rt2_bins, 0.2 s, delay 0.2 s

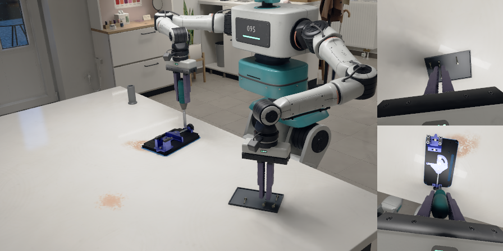R 380 -153 155, 0 0 -100, 26 -96 0, 35. L 464 443 32, 0 0 -100, 56 -83 0, 9. Base. Camera 1173 1240 703, -46 -80 -38, -85 52 -6

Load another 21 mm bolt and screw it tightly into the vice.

0 130 128 128 128 128 128 205 129 129 125 128 128 128 236 128 128 128
